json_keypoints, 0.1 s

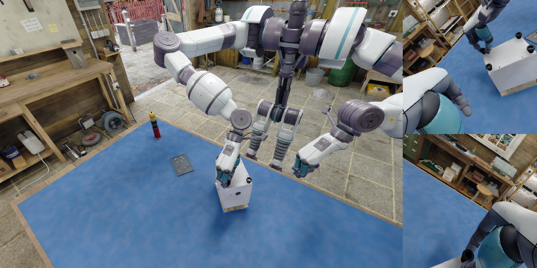R 630 25 212, 12 4 -99, 99 0 12, 5, tips 21 41 153, 24 76 154, 9 56 79. L 470 262 278, -8 4 -100, -86 50 9, 19, tips 21 -31 153, 23 -86 155, 8 -55 93. Base. Camera 1039 244 843, -60 -49 -64, -60 80 -5
{"right": {"points": [615.7, 21.2, 331.1, 617.6, 25.5, 210.6, 642.3, 25.4, 213.5], "thumb": [20.9, 40.7, 152.8], "index": [24.0, 76.3, 154.5], "middle": [8.9, 55.7, 78.8]}, "left": {"points": [480.3, 256.7, 397.5, 453.3, 271.4, 279.9, 487.1, 252.1, 276.2], "thumb": [20.8, -30.6, 152.9], "index": [22.6, -85.6, 154.7], "middle": [8.5, -54.5, 92.6]}, "base": [0.0, 0.0, 0.000]}

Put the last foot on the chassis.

{"right": {"points": [618.3, 21.7, 325.3, 621.2, 25.7, 205.0, 641.1, 25.6, 207.1], "thumb": [22.2, 51.4, 149.9], "index": [25.6, 65.6, 151.5], "middle": [8.9, 55.7, 78.7]}, "left": {"points": [480.3, 256.6, 397.6, 453.4, 271.2, 280.0, 486.8, 252.1, 276.3], "thumb": [21.0, -30.1, 152.9], "index": [22.4, -85.3, 154.7], "middle": [8.4, -54.7, 92.7]}, "base": [-0.1, 0.0, 0.000]}
